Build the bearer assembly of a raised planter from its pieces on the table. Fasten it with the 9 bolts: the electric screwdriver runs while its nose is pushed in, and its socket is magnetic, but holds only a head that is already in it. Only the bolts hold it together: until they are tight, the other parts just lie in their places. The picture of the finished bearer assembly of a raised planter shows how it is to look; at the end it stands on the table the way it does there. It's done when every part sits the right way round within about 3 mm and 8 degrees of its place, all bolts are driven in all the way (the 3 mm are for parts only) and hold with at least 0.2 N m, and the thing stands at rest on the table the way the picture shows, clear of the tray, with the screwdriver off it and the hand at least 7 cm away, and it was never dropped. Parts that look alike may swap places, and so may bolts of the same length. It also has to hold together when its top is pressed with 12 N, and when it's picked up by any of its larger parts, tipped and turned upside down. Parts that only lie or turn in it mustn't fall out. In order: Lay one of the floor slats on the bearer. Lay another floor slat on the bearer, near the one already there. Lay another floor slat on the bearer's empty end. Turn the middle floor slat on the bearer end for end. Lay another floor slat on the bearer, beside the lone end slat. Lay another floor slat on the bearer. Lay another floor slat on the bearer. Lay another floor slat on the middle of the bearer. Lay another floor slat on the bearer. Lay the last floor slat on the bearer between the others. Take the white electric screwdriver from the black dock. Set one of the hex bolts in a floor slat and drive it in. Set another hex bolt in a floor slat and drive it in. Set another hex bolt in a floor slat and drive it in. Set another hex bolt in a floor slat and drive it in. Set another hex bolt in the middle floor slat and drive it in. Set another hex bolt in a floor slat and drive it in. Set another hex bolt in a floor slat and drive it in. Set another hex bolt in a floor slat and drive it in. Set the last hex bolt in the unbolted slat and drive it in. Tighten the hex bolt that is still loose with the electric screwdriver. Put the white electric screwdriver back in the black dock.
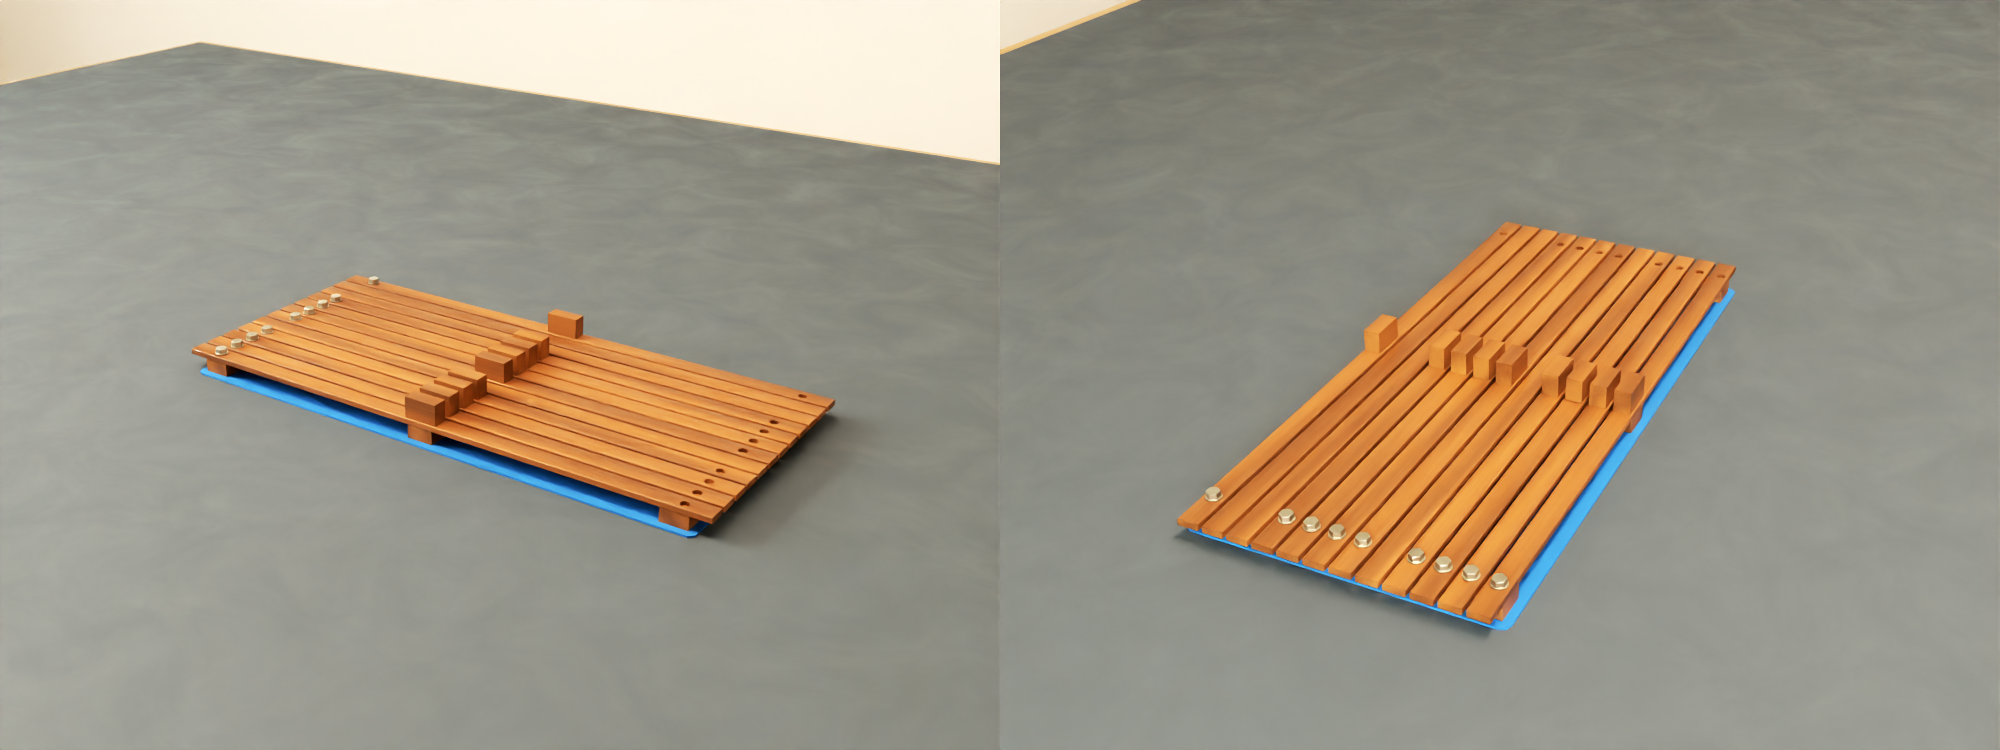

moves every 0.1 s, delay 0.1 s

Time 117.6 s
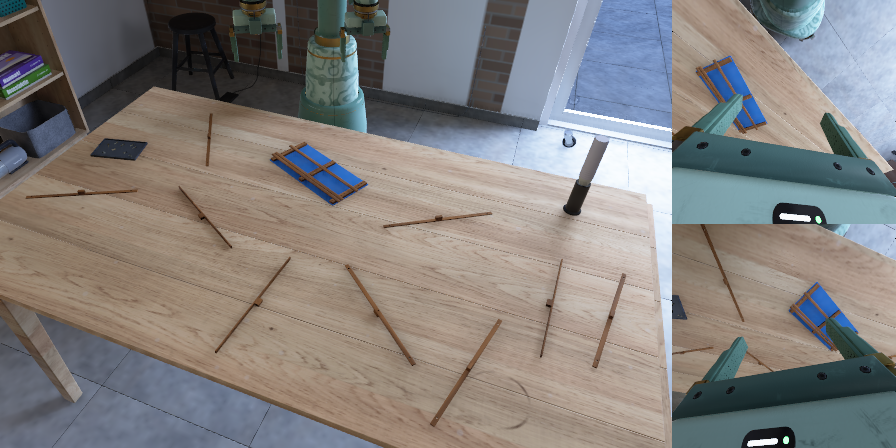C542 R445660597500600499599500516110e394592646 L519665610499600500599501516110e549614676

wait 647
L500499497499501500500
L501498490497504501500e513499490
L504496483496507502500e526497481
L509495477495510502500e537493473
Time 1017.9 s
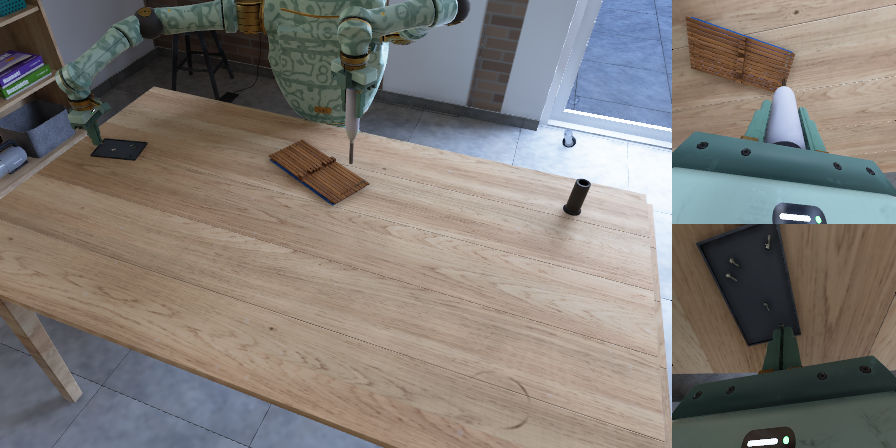C542 R314726588501600500501500400002e355654645 L511669541500600501572501431036e572615580

R500499501500451500500e500499500
R500499501500451500500
R500499500500451500500
R500499501500451500500
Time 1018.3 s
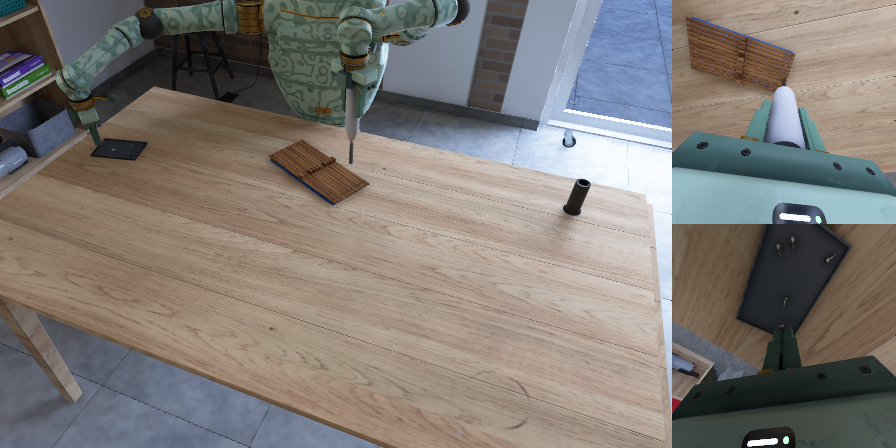C542 R314726589500600501574500433002e355655645 L511669541500600501572501431036e572615579

R500499501500451500500
R500500501500451500500
R500500500500451500500e500500501
R500499500499451500500
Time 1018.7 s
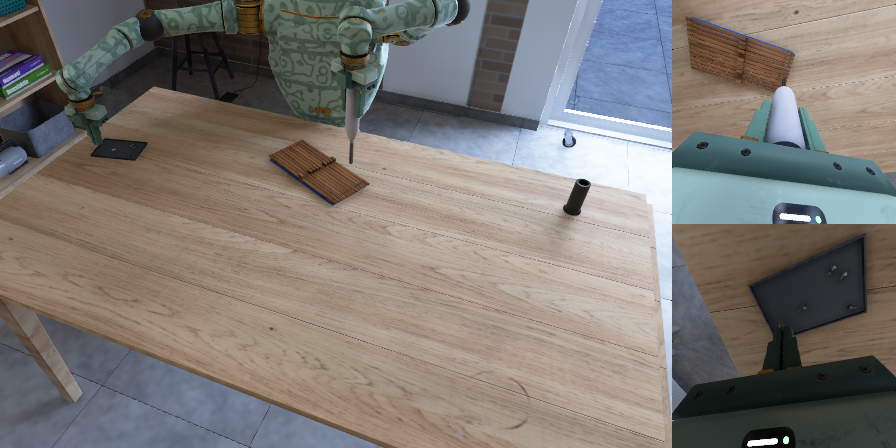C542 R314726589500600501599500490002e355656645 L511669541500600501572501431036e572616579

R500499500499450500500
R500499502500450500500
R500499501500451501500
R500500501500451501500e501500500
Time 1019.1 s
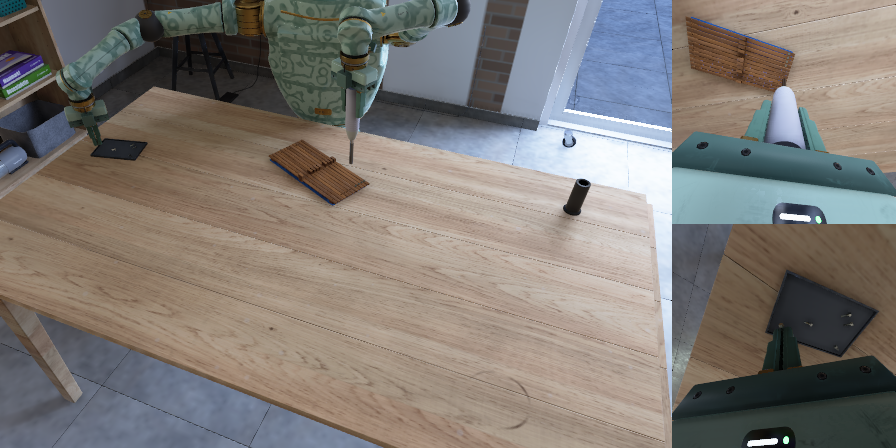C542 R314726589500600501581500559002e355657647 L511669541500600501572501431036e572616579

R500500501500451500500
R501499501500451500500
R500500500500451500500
R500499499500450500500
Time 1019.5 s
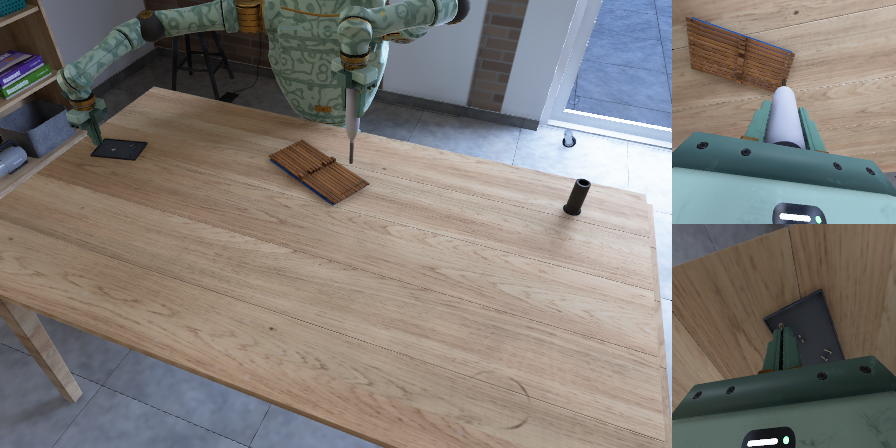C542 R314726589499600501521500598002e355657646 L511669541500600501572501431036e572615580

R500499501500451500500
R500499502499453500500
R500500501500461500500e499498501
R502499500500471500500
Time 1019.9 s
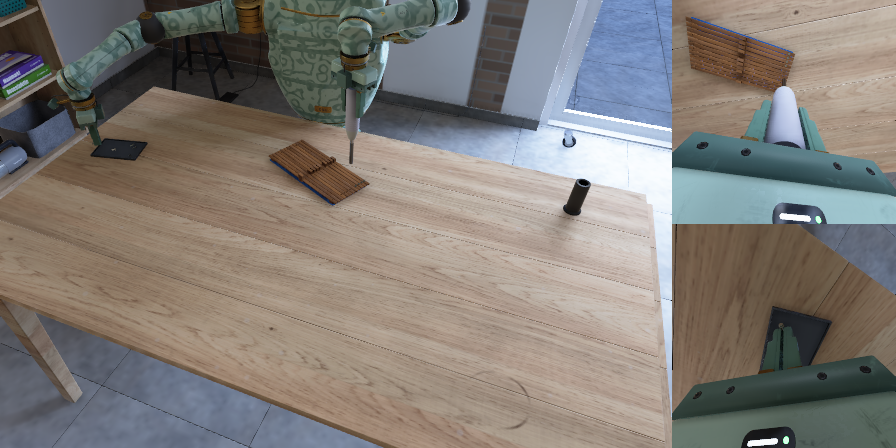C542 R314727588499600500448499585002e355658647 L511669541500600501572501431036e572615580

R508499498499483501500
R517498496497492502500
R529499493495494504500
R539499490494493505500
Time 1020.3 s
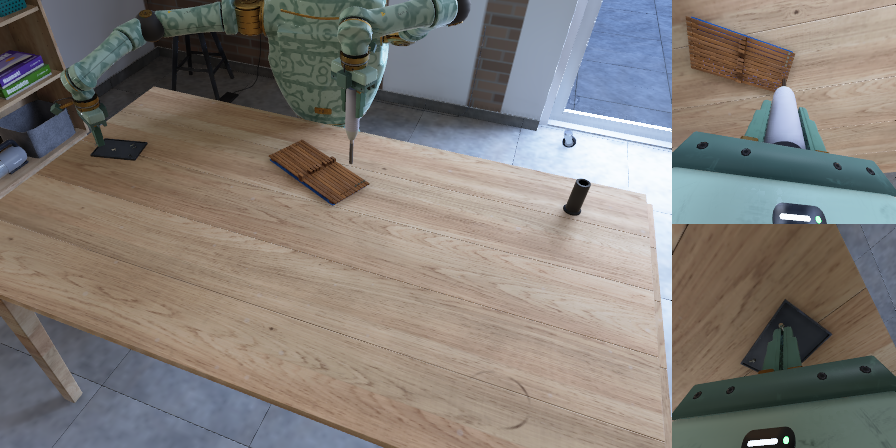C542 R319726587497600497434500575002e354657653 L511669541500600501572501431036e572615580

R547499488493492506500
R551499487492492506500
R552500487492492506500
R551500487492492506500
